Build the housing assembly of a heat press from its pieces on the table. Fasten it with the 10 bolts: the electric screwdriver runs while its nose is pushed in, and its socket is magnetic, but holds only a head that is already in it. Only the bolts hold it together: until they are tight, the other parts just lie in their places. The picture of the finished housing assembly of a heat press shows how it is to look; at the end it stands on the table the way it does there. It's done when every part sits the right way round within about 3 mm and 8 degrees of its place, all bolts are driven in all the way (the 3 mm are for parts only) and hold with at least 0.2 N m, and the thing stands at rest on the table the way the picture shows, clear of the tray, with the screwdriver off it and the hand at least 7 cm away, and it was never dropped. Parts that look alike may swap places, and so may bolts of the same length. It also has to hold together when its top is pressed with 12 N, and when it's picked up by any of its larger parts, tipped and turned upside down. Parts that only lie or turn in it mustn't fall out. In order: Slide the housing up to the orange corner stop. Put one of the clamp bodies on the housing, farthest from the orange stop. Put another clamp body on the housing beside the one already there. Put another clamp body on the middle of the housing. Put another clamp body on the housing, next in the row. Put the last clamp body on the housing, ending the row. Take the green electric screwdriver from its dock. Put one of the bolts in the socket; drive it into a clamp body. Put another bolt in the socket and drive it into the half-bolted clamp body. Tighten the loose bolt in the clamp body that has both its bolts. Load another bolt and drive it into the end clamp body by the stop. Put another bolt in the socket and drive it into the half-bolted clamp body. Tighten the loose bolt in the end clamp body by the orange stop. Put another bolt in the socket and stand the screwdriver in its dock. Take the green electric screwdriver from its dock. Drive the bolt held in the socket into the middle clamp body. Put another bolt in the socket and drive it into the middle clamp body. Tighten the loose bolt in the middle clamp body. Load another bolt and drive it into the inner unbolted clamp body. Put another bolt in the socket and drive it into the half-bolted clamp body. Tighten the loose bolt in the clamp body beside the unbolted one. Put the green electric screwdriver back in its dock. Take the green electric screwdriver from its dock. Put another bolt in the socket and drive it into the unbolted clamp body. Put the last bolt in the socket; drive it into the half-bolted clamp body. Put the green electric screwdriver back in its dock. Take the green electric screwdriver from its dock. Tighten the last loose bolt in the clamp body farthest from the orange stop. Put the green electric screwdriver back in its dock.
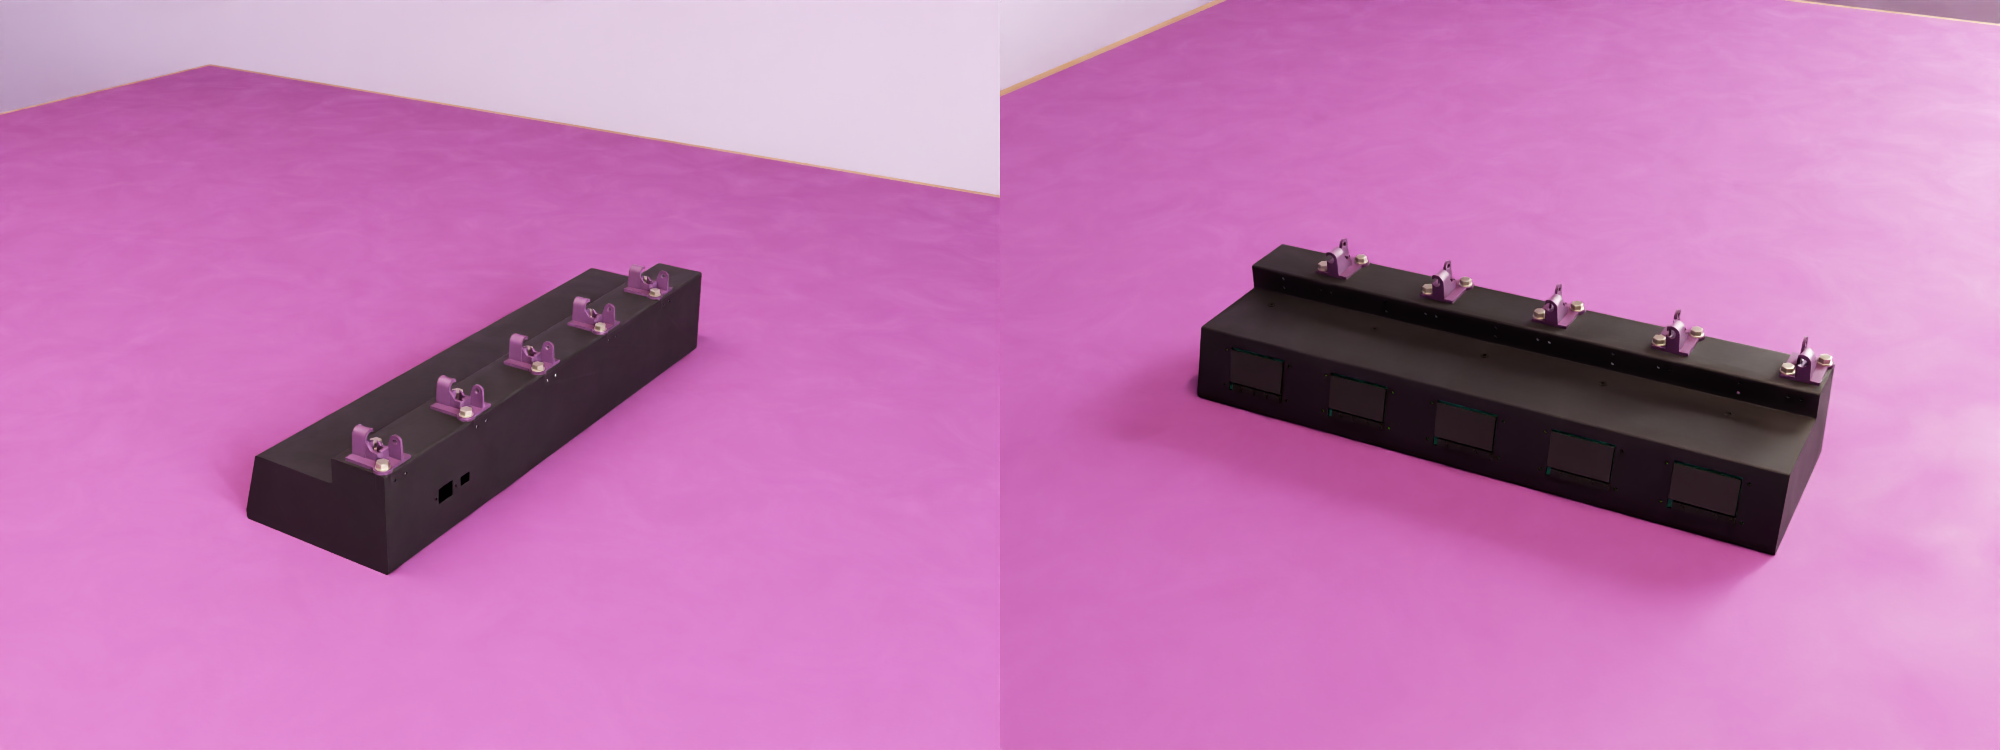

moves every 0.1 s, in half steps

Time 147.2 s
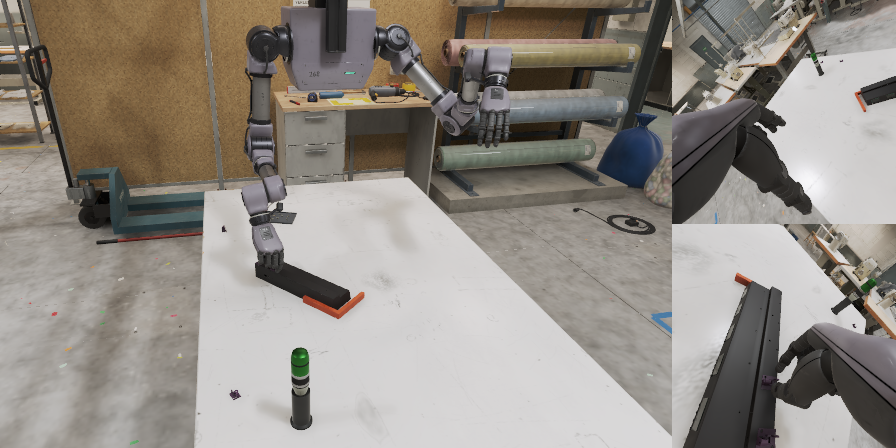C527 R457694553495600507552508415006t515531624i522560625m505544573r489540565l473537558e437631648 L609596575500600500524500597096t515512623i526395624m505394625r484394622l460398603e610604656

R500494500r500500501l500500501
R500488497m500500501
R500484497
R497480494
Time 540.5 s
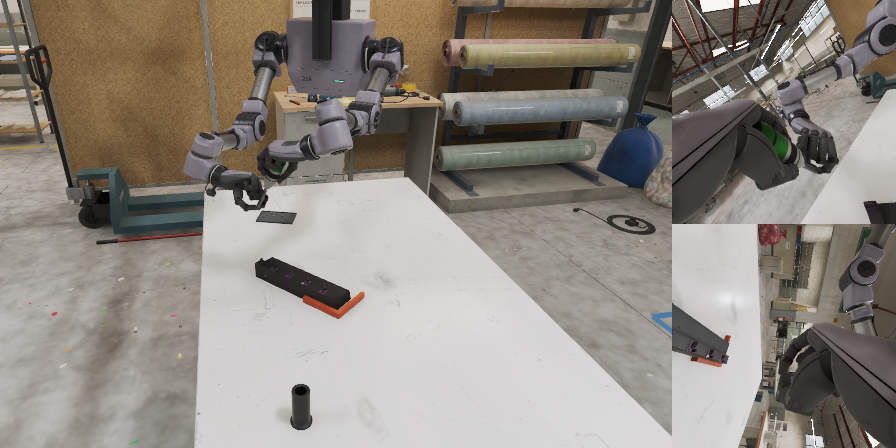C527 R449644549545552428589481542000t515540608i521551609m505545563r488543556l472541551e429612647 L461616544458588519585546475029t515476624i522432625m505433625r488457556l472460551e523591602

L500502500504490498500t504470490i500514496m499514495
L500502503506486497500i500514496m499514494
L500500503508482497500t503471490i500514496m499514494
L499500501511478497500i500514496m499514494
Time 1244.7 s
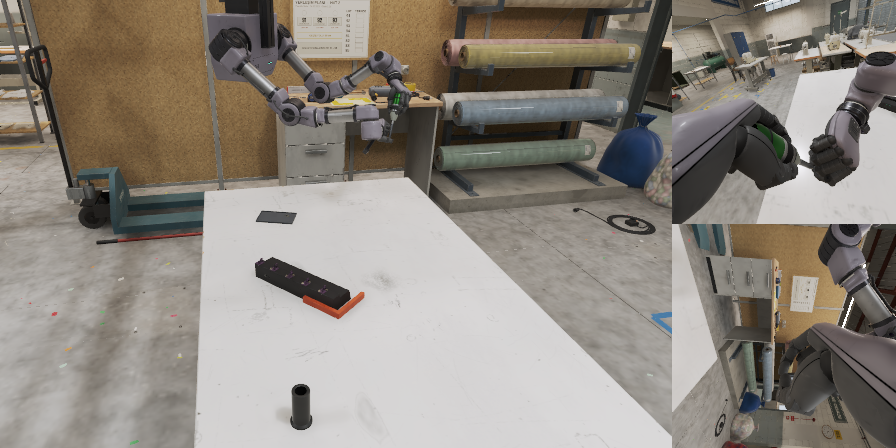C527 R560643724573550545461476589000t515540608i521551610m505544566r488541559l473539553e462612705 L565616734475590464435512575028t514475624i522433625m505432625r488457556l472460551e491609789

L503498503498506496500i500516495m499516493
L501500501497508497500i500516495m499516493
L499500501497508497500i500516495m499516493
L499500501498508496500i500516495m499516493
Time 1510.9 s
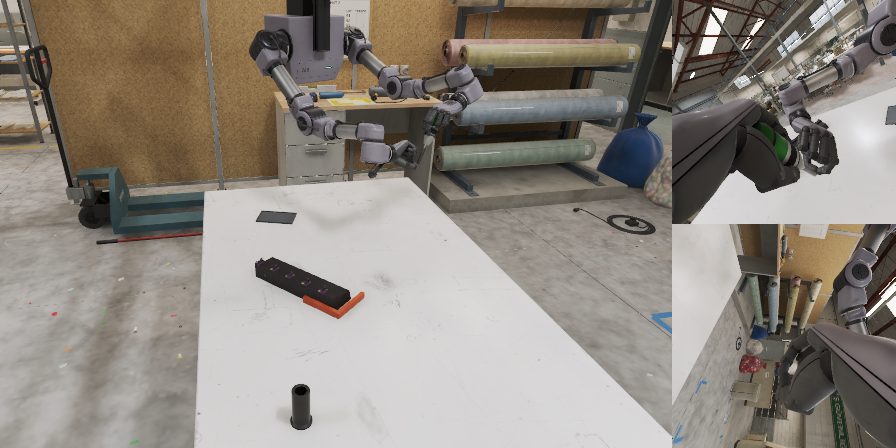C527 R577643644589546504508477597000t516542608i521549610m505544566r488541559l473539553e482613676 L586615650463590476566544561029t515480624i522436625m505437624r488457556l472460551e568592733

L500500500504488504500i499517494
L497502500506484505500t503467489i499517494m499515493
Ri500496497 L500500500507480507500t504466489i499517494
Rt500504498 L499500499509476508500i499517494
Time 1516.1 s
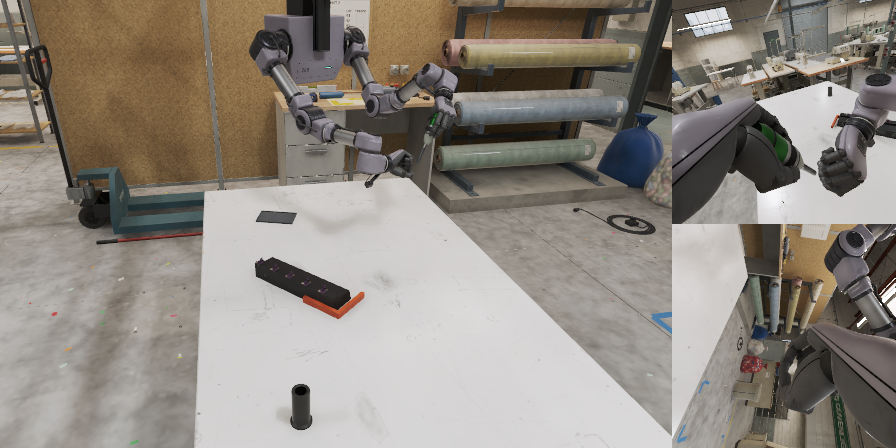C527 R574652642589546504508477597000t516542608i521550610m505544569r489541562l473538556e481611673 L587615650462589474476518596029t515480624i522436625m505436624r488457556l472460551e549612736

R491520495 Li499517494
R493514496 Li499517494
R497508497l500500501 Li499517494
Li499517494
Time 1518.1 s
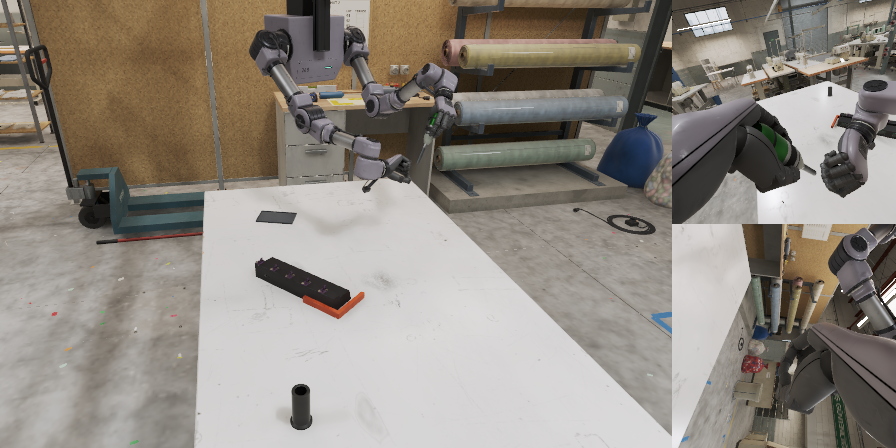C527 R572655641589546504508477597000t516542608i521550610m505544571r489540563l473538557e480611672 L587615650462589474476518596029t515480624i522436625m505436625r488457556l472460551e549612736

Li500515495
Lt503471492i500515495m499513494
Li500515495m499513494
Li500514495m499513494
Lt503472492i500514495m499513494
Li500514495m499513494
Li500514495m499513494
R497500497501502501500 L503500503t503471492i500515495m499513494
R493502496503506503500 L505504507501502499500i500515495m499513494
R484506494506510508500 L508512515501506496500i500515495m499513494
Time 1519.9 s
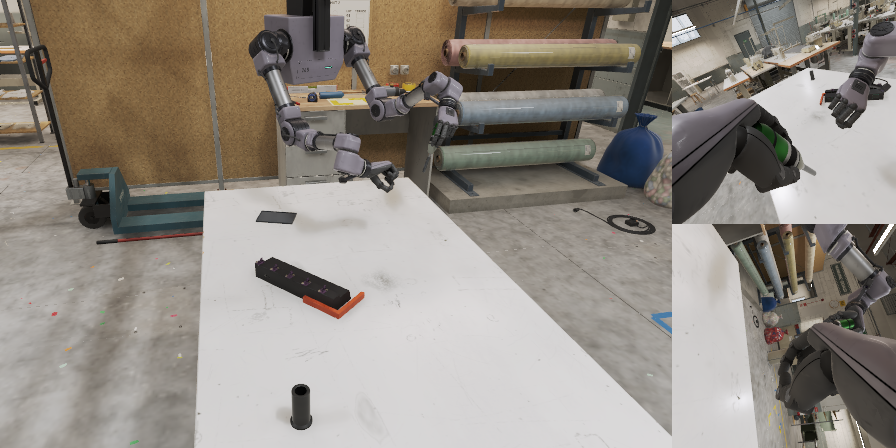C527 R555662633566574488550469581000t516542608i521550610m505544571r489540563l473538557e466625681 L595629666472595486499515599029t515480624i522436625m505436625r488457556l472460551e555618746

R463514478514526523500 L519528536504514490500i500515495m499513494
R464514481514524523500 L517528535504514490500i500514495m499513494
R465514482514524523500 L519528536504514490500i500514495m499513494
R466512481512524522500 L518530537504514490500i500514495m499513494
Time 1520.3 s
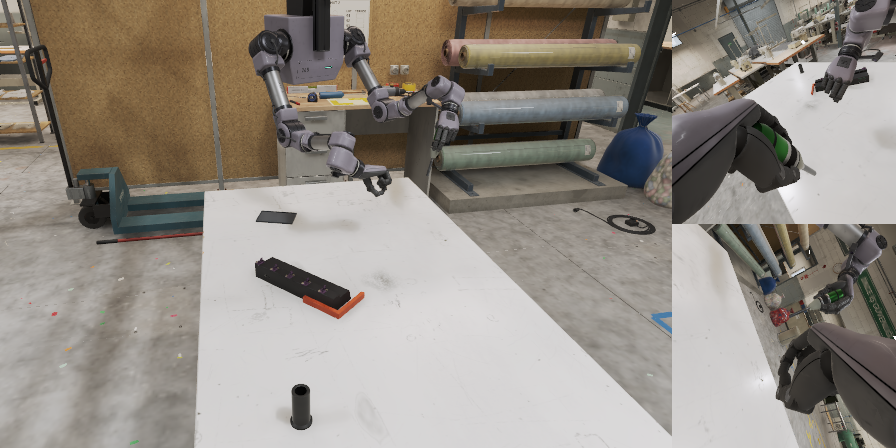C527 R546666628549586486569472566000t516542608i521550610m505544571r489540563l473538557e462628682 L599636674478597491510512599029t515480624i522436625m505436625r488457556l472460551e557620751

R465516482512524522500 L516532539505514488500i500515495m499513494
R464516481514524523500 L513532536504512490500i500515495m499513494
R464514481514524523500 L515532535504512490500i500515495m499513494
R464512481514524523500 L517532535504514490500i500515495m499513494
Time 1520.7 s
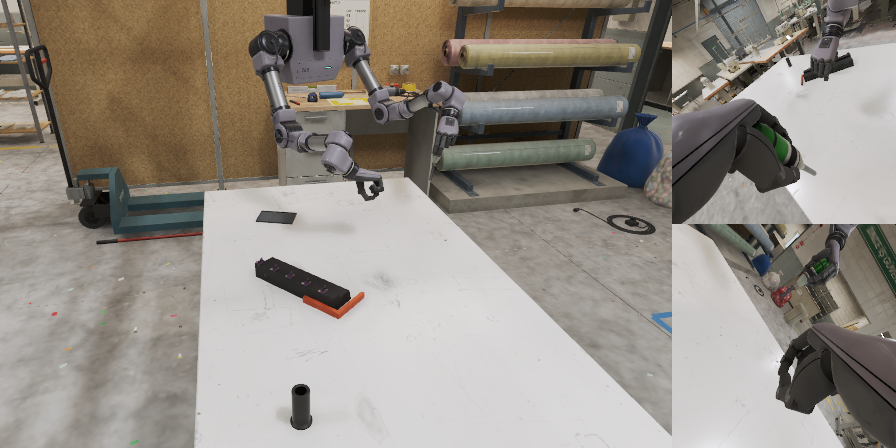C527 R537669624531594488584479550000t516542608i521550610m505544571r489540563l473538557e460629682 L602643682485599495520508598029t515480624i522436625m505436625r488457556l472460551e559622757

R464514481513526525500 L519530539504514490500i500514495m499513494
R465514482513524525500 L519530539504514490500i500514495m499513494
R467516483512524522500 L519530536505514488500i500514495m499513494
R465516482512524522500 L519528533504512490500i500515495m499513494
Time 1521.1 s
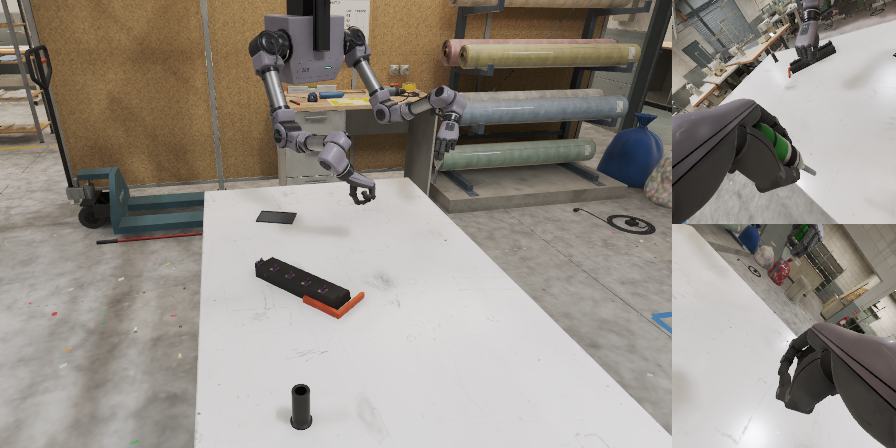C527 R529673621512599494595490531000t516542608i521550610m505544571r489540563l473538557e459628681 L606650691493600499531503595029t515480624i522436625m505436625r488457556l472460551e561624762

R465516482512522522500 L514524532505512491500i500515495m499513494
R474512484509516517500 L510520528504510493500i500515495m499513494
R482508487506512511500 L508514521503506494500i500515495m499513494
R490504493505506507500 L505508512500504497500i500515495m499513494
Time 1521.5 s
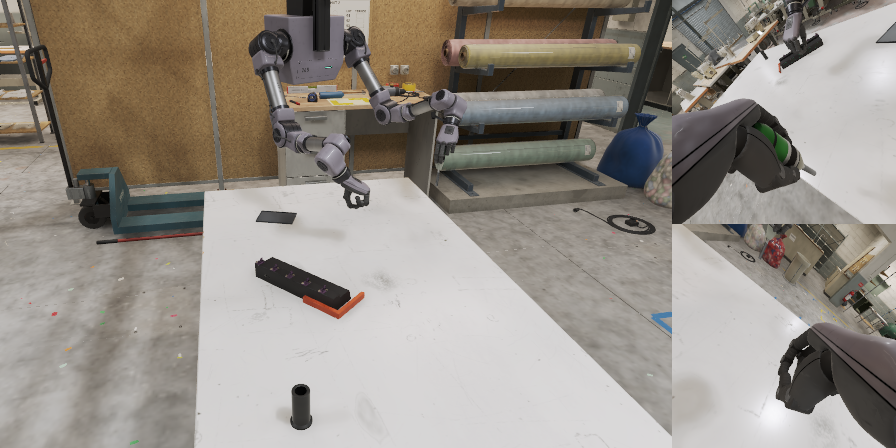C527 R523675618501600500598499520000t516542608i521550610m505544571r489540563l473538557e459627679 L608655696497600502537500593029t515480624i522436625m505436625r488457556l472460551e561625766

Li500514495m499513494
R500500497499500501500 Li500514495m499513494
R500500500 Li500514495m499513494
Li500515495m499513494
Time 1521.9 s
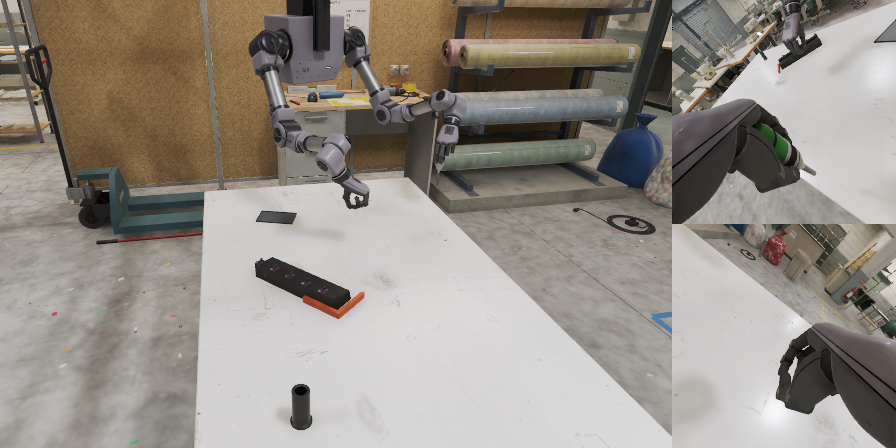C527 R523675618500600500598500520000t516542608i521550610m505544571r489540563l473538557e459627679 L609655696497600501537500593029t515480624i522436625m505436625r488457556l472460551e562625766

Lt504471492i500515495m499513494
Li500515495m499513494
Li500515495m499513494
Li500515495m499513494
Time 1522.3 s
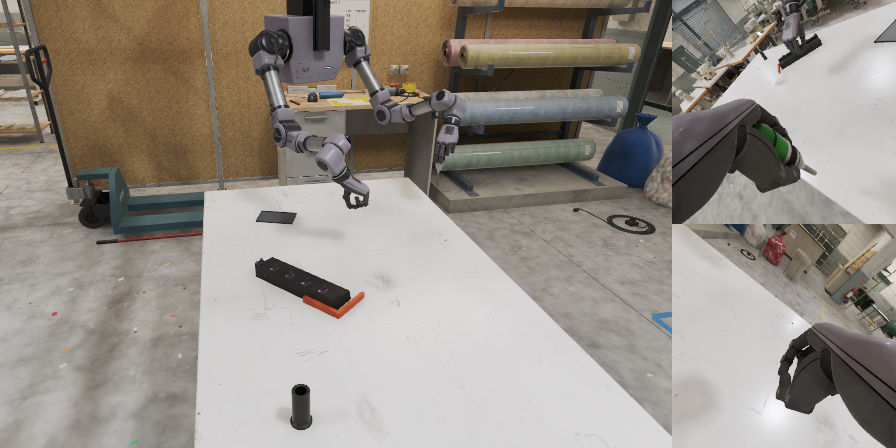C527 R523675618500600500598500520000t516542608i521550610m505544571r489540563l473538557e459627679 L609655696497600501537500593029t516480624i522436625m505436625r488457556l472460551e562625766

Lt503472492i500515495m499513494
Li500515495m499513494
Li500515495m499513494 B501498496
Lt502471492i500515495m499513494 B503495488
Li500515495m499513494 B506490478
Li500515495m499513494 B508486467
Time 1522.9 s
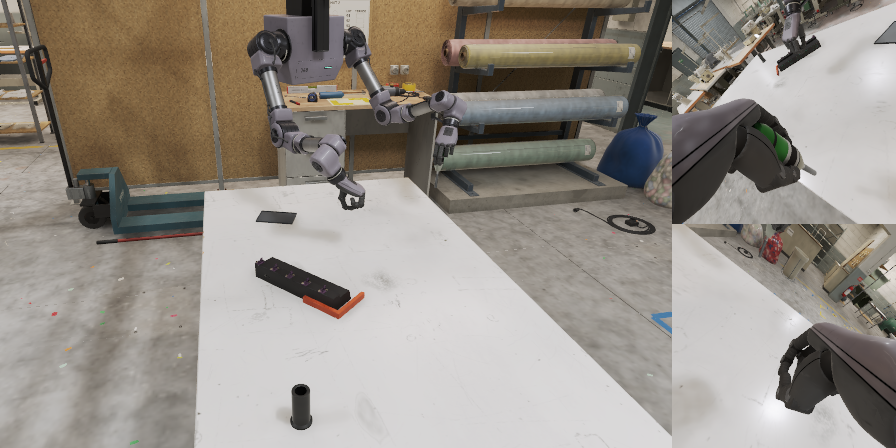C527 R517676614500600500599500516000t516542608i521550610m505544571r489540563l473538557e455627677 L606655690497600501541500591029t515480624i522436625m505436625r488457556l472460551e561625761

Li500515495m499513494 B510481458
Li500515495m499513494 B512477450
L499498499i500515495m499513494 B514474443
Li500515495m499513494 B515472436
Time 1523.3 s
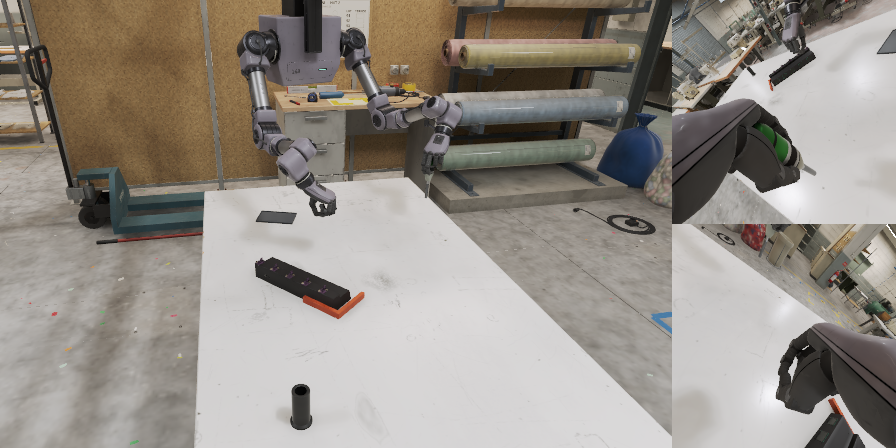C527 R490675599500600499600500502000t516542608i521550610m505544571r489540563l473538557e438627671 L589655661497600502554500584029t515480624i522436625m505436625r488457556l472460551e555625738

Lt503472492i500515495m499513494 B516469430
Li500515495m499513494 B517467426
Li500515495m499513494 B518464421
Lt503471492i500515495m499513494 B518464420
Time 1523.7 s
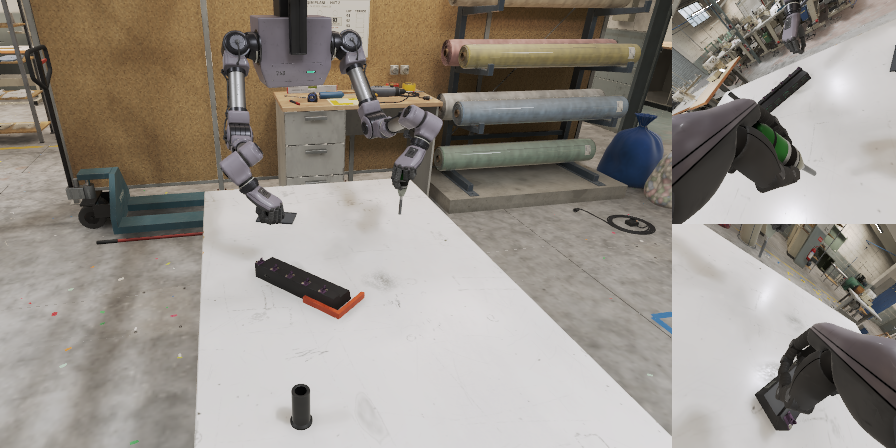C527 R446675584500600500598500479000t516542608i521550610m505544571r489540563l473538557e411627665 L556655622498600502571500570029t515480624i522436625m505436625r488457556l472460551e540625705

Li500515495m499513494 B518464420
Li500515495m499513494 B518463419
Li500515495m499513494 B518464421
Li500515495m499513494 B517466424
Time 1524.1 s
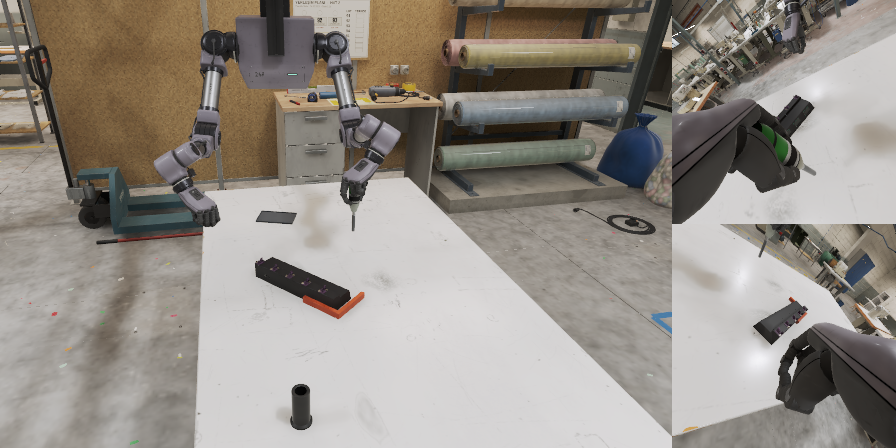C527 R396675579500600500590500457000t516542608i521550610m505544571r489540563l473538557e382627667 L512655590498600503586500551029t515480624i522436625m505436625r488457556l472460551e517625674

Li500515495m499513494 B516468429
Li500515495m499513494 B515471436
Lt503472492i500515495m499513494 B514474442
Li500515495m499513494 B512479451
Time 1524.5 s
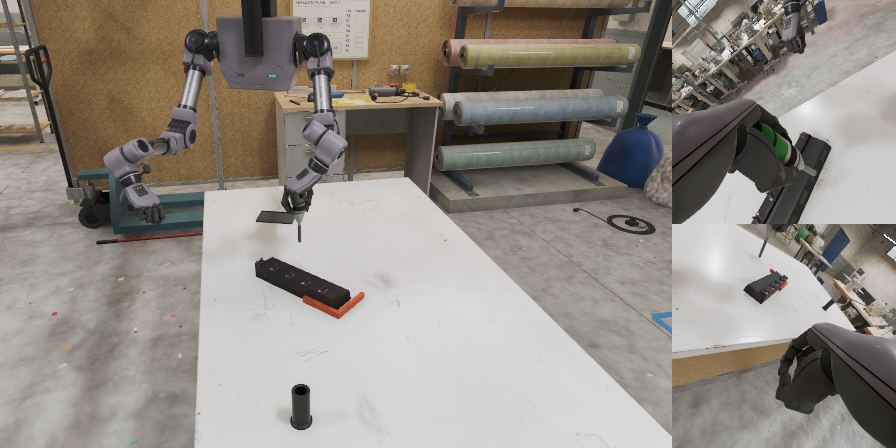C527 R355675584500600500580500440000t516542608i521550610m505544571r489540563l473538557e359627673 L471655572499600503594500533029t515480624i522436625m505436625r488457556l472460551e492625654

Li500515495m499513494 B510482458
Lt503471492i500515495m499513494 B508486467
Li500515495m499513494 B505490477
Li500515495m499513494 B503494488
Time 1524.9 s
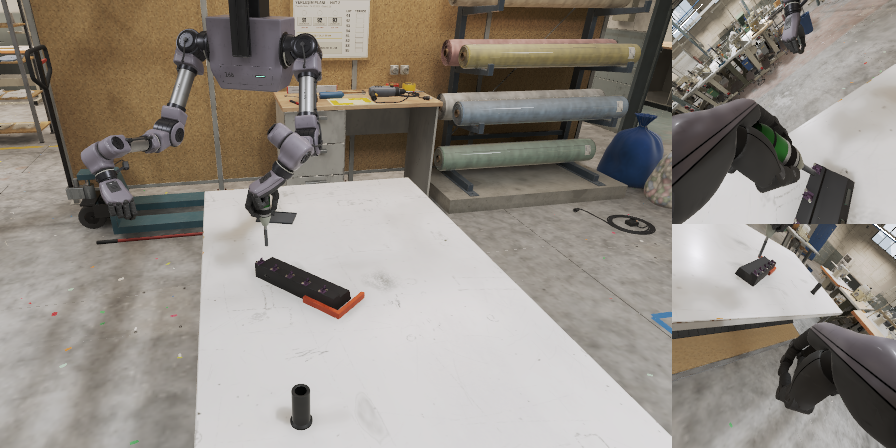C527 R334675590500600500573500432000t516542608i521550610m505544571r489540563l473538557e347627678 L448655566499600503597500523029t515480624i522436625m505436625r488457556l472460551e478625645

Li500515495m499513494
Li500515495m499513494
Li500515495m499513494
Li500515495m499513494
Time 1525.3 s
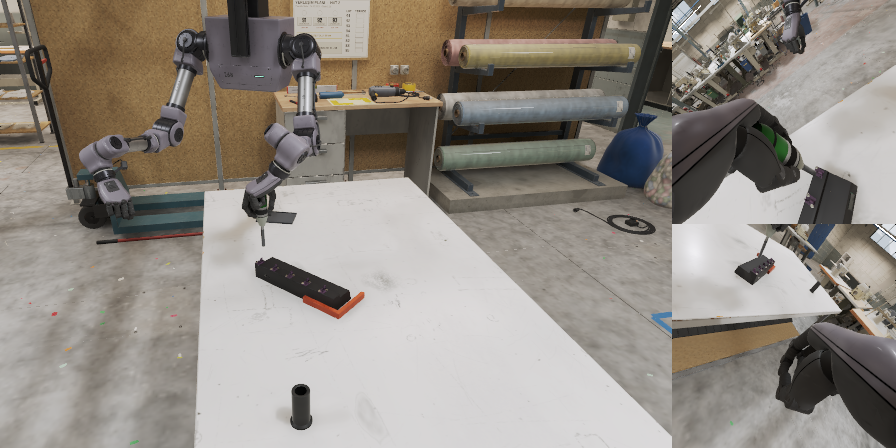C527 R334675591500600500573500431000t516542608i521550610m505544571r489540563l473538557e346627678 L447655566499600503597500523029t515480624i522436625m505436625r488457556l472460551e477625645

Li500515495m499513494
Li500515495m499513494
Li500515495m499513494
Li500515495m499513494
Li500515495m499513494
Lt503472492i500515495m499513494
Li500515495m499513494
Li500515495m499513494
Lt503471492i500515495m499513494
Li500515495m499513494
Li500515495m499513494
Li500515495m499513494
Li500515495m499513494
Li500515495m499513494
Li500515495m499513494
Li500515495m499513494
Li500515495m499513494
Li500515495m499513494
Li500515495m499513494
Lt503472492i500515495m499513494
Li500515495m499513494
Li500515495m499513494
Lt503471492i500515495m499513494
Li500515495m499513494
Li500515495m499513494
Li500515495m499513494
Li500515495m499513494
Li500515495m499513494
Li500515495m499513494
Li500515495m499513494
Li500515495m499513494
Lt503472492i500515495m499513494
Li500515495m499513494
Li500515495m499513494
Lt503471492i500515495m499513494
Li500515495m499513494
Li500515495m499513494
Li500515495m499513494
Li500515495m499513494
Li500515495m499513494
Li500515495m499513494
Li500515495m499513494
Lt503472492i500515495m499513494
Li500515495m499513494
Li500515495m499513494
Lt503471492i500515495m499513494
Li500515495m499513494
Li500515495m499513494
Li500515495m499513494
Li500515495m499513494
Li500515495m499513494
Li500515495m499513494
Li500515495m499513494
Lt503472492i500515495m499513494
Li500515495m499513494
Li500515495m499513494
Lt503471492i500515495m499513494
Li500515495m499513494
Li500515495m499513494
Li500515495m499513494
Li500515495m499513494
Li500515495m499513494
Li500515495m499513494
Lt503472492i500515495m499513494
Li500515495m499513494
Li500515495m499513494
Lt503471492i500515495m499513494
Li500515495m499513494
Li500515495m499513494
Li500515495m499513494
Li500515494m499513494
Li500515494m499513494
Li500515495m499513494
Lt503470491i500516495m499514494
Lt504468490i499516494m499515493
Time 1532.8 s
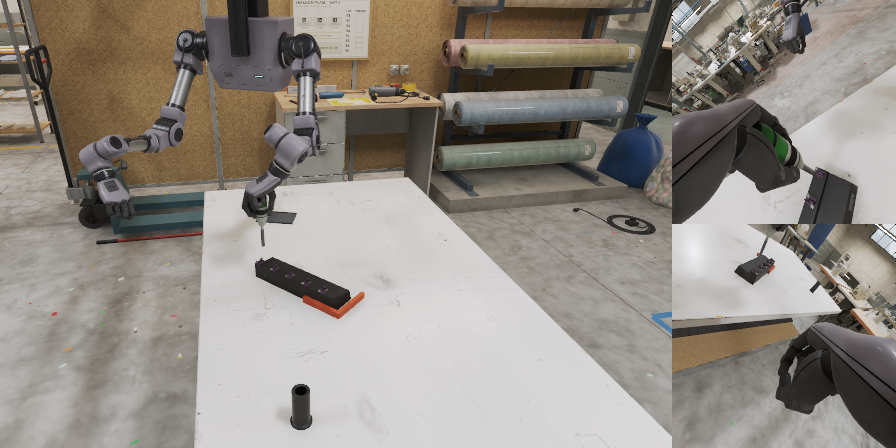C527 R333675591500600500573500431000t516542608i521550610m505544571r489540563l473538557e346627678 L447655566499600503597500523029t515480624i522436625m505436625r488457556l472460551e477625645

Li499516494
Lt503469491i499516494
Li500516494m499514494
Lt503470491i500516494
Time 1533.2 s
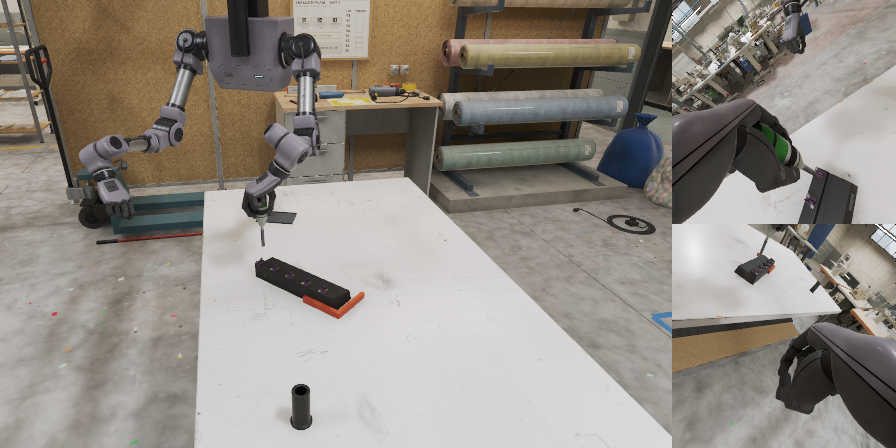C527 R333675591500600500573500431000t516542608i521550610m505544571r489540563l473538557e346627678 L447655566499600503597500523029t515480624i522436625m505436625r488457556l472460551e477625645

Li500515494m499514494
Li500515495
Li500515495
Li500516494
Li499516494
Li500516494
Li500516494
Li500516494
Lt503469491
Li500516494
Li500516494
Li500516495
Li500516495
Lt503470491i500516494
Li500515494
Lt503471492i500515495m499513494
Li500515495m499513494
Lt503470491i500515494
Li500515494
Li500515495m499514494
Lt503469490i499516494m499514493
Lt503468490i499517494m499515493
Li499517494
Li499517494
Li499516494
Li499516494
Li499516494
Li499516494
Li499516494
Li499516494
Li499516494
Li499516494
Li499516494
Li499516494
Li499516494
Li499516494
Li499516494
Li499516494
Li499516494
Li499516494
Li499516494
Li499516494
Li499516494
Li499516494
Li499516494
Li499516494
Li499516494
Li499516494
Li499516494
Li499516494
Li499516494
Li499516494
Li499516494
Li499516494
Li499516494
Li499516494
Li499516494
Li499516494
Li499516494
Li499516494
Li499516494
Li499516494
Li499516494
Li499516494
Li499516494
Li499516494
Li499516494
Li499516494
Li500516494
Li500516494
Li500516494
Li499516494
Li499516494
Li499516494
Li499516494
Li499516494
Li499516494
Li500516494
Li500516494
Li500516494
Li500516494
Li500516494
Li500516494
Li500516494
Li500516494
Li500516494
Li500516494
Li500516494
Li500516494
Li500516494
Li500516494
Li500516494
Li500516494
Li500516494
Li500516494
Li500516494
Li500516494
Li500516494
Li500516494
Li500516494
Li500516494
Li500516494
Li500516494
Li500516494
Li500516495
Li500516495
Ri500499499 Li500516494
R498498496500506500500t500499500i500501499m500500501r500500501 L503498500500498500500t503469490i500516494
R497498494500512500500t500496500i501505499m500500502r500500502l500499502 L506496503500496500500t503470491i500515494
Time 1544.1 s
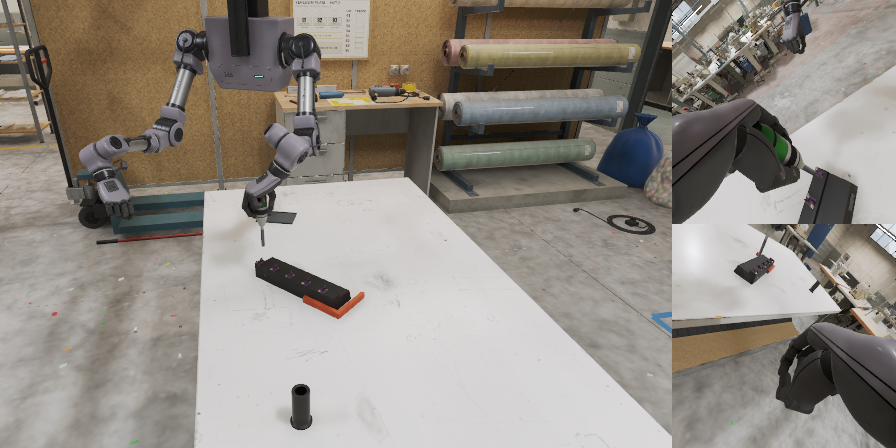C527 R333675591499600500572500430000t516542608i521550610m505544571r489540563l473538557e346627678 L447655566499600503597500524029t515480624i522436625m505437624r488457556l472460551e477625645

R494498492500518500500t500494501i501507500m500500503r500500503l500499503 L512496505500494500500i500515495m499514493
R492498490500526500500t500494501 L515496508500492500500i500515495
R491496486500532500500l500500501 L517494508499490499500t503469491i500515495
R489494485500534500500 L520492507499488499500i500516494
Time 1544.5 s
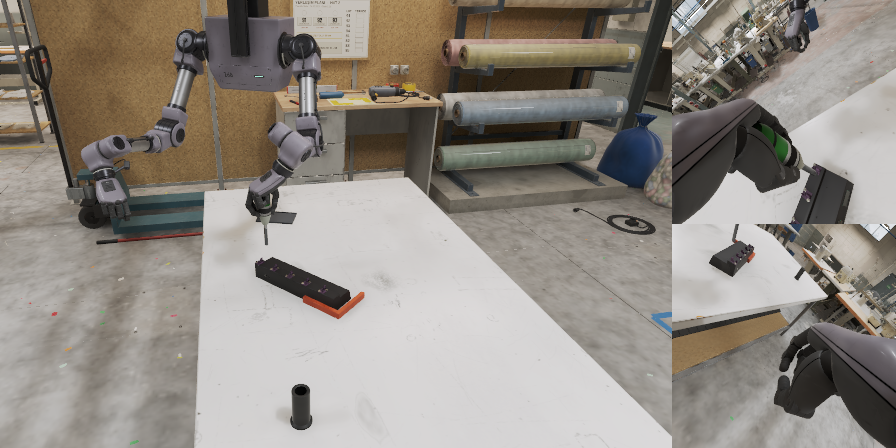C527 R331675589500600500558500418000t516536609i522557610m505544574r489540566l473538560e348628680 L450654568499600503596500529029t515480624i522436625m505436624r488457556l472460551e480627648

R489494485500534500500 L520494507500488500500i500516494
R489494485499536501500 L517494508500488500500i500516494
R489494485499536501500 L517494508500490500500i500516494
R488494486500536500500 L517494508500490500500t503468490i500516494m499515493
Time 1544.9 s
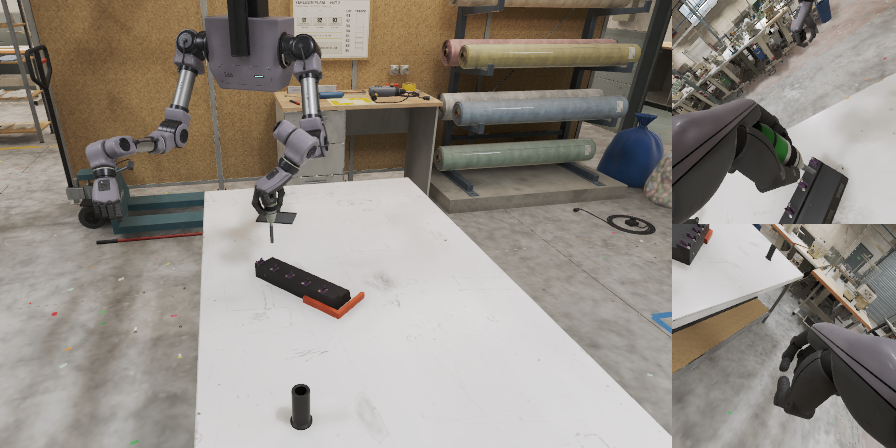C527 R329673585500600500534500406000t516536609i522557610m505544574r489540566l473538560e351629680 L454653570499600502593500537029t515480624i522436625m505436624r488457556l472460551e485629651

R489496485500536500500 L519494506500488500500i500516494
R491496486499534501500 L519494506499488499500i500516494
R492496485499534501500 L520494505499488499500i500516494
R489494485500536500500 L519494506500488500500i500516494
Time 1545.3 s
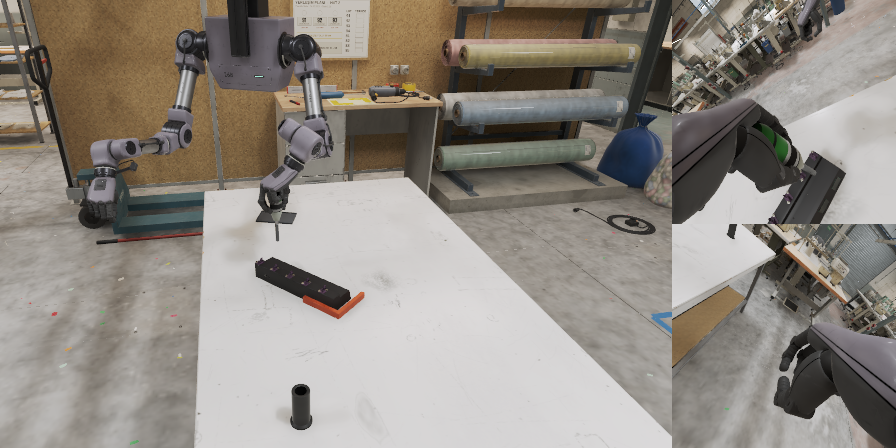C527 R327672582500600500508500400000t516536609i522557610m505544574r489540566l473538560e354630680 L458653571500600502589500546029t515480624i522436625m505437624r488457556l472460551e489630654

R491496483500536500500 L520494505500490500500i500516494
R489496485499534501500 L520494505500490500500i500516494
R491496486499534501500 L519494506500488500500i500516494
R492496488501536501500 L519494509499488499500i500516494
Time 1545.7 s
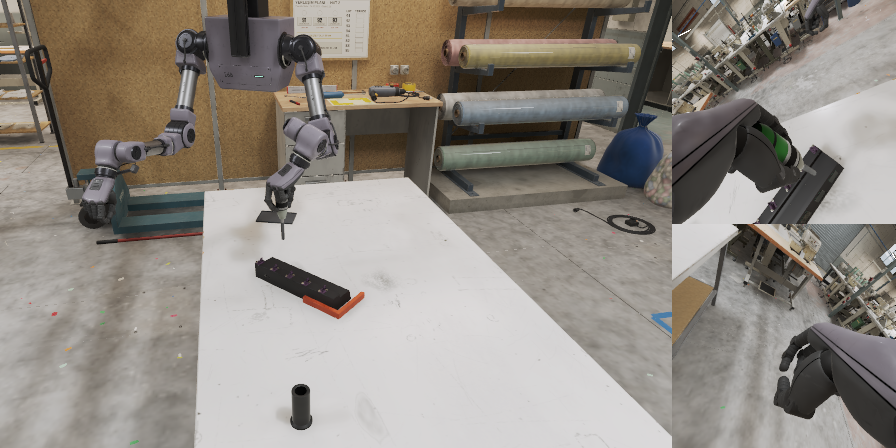C527 R324671579500600500482500402000t516536609i522557610m505544574r489540566l473538560e358629678 L463652572499600502585500553029t515480624i522436625m505437624r488457556l472460551e494630657

R491494486501536501500 L519496509499488499500i500516494
R489494485500534500500 L517494508500488500500i500516494
R488494486500534500500 L519494506500490500500i500516494
R488494486499534501500 L519494506500490500500i500516494
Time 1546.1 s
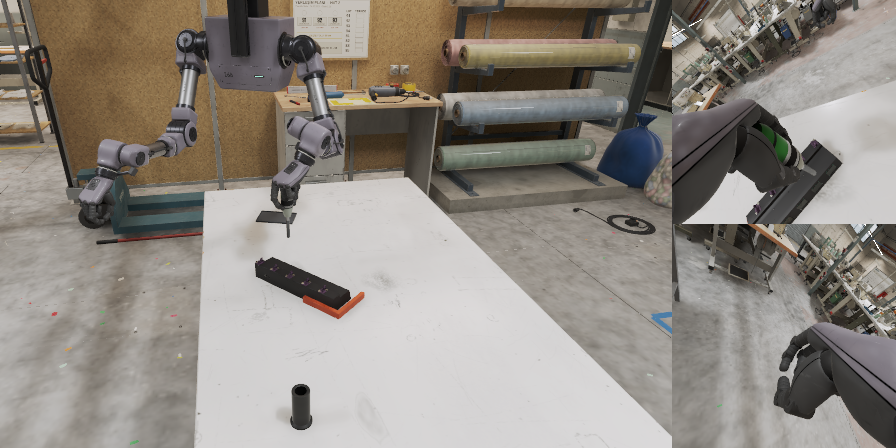C527 R322670576501600500456501410000t516536609i522557610m505544574r489540566l473538560e361627674 L466651574500600501580500560029t515480624i522436625m505437624r488457556l472460551e498631661

R491496486499536501500 L519494506499488499500i500516494
R491496486500536500500 L519494506499488499500i500516494
R489494485501534501500 L520494507500488500500i500516494
R489494485501534501500 L520494507500488500500i500516494
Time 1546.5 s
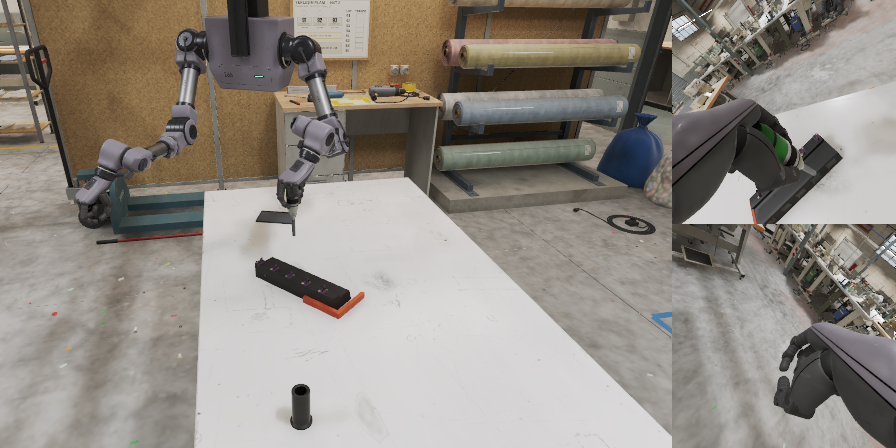C527 R319669574500600500434500425000t516536609i522557610m505544574r489540566l473538560e362623669 L471650576500600500574500567029t515480624i522436625m505437624r488457556l472460551e503631664

R492494488500532500500 L517494508500490500500i500516494
R492496490500528500500 L513494506500492500500i500516494
R494498492500520500500 L510496504500494500500i500516494
R495498493500512500500 L506496503500496500500i500516494
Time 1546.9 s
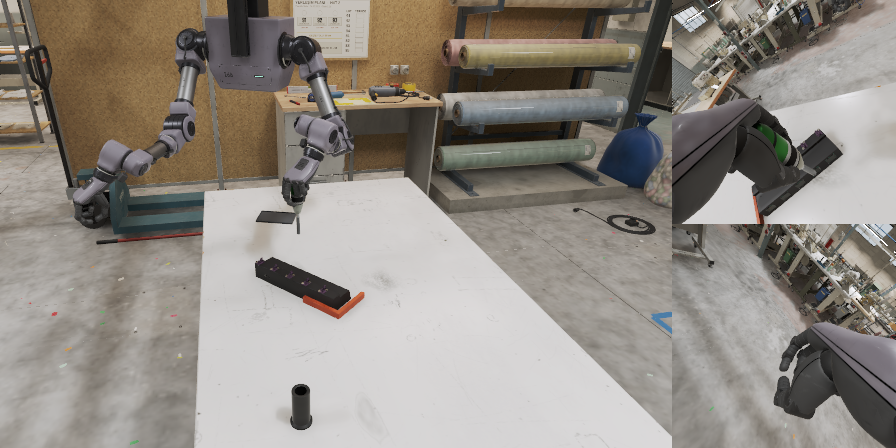C527 R318668571500600500420500440000t516536609i522557610m505544574r489540566l473538560e363619664 L474649577500600500570500572029t515480624i522436625m505437624r488457556l472460551e507630667

R499500499500506500500 L503496503i500516494
L501498501i500516494
Li500516494
Li500516494
Li500516494
